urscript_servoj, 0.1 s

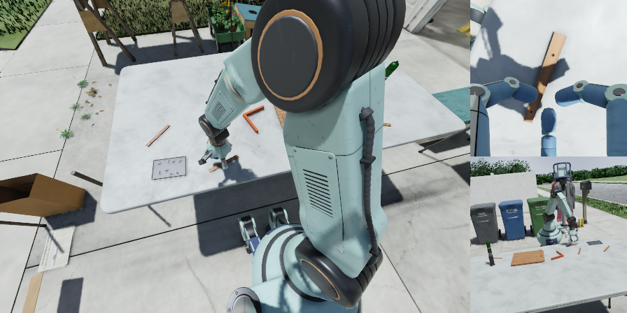R joints -24 22 118 -8 30 25, 361 178 32, 0 0 -100, 99 12 0, 22, tips 0 -23 129, 15 8 126, -14 8 127. Torso joints 180. Base. Head -14 62. Camera 41 194 650, 46 -11 -88, -24 -97 0
servoj([-0.4248, 0.3874, 2.0567, -0.1452, 0.5280, 0.4352])
rq_move(216)
set_thumb([0.000, -0.023, 0.129])
set_index([0.015, 0.008, 0.126])
set_middle([-0.014, 0.008, 0.127])
set_torso([0.180])
set_base([0.000, 0.000, 0.0000])
set_head([-0.2446, 1.0811])

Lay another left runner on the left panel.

servoj([-0.4094, 0.4356, 2.0700, -0.1580, 0.4659, 0.2788])
rq_move(184)
set_thumb([0.000, -0.028, 0.132])
set_index([0.024, 0.014, 0.132])
set_middle([-0.025, 0.014, 0.133])
set_head([-0.2471, 1.0793])
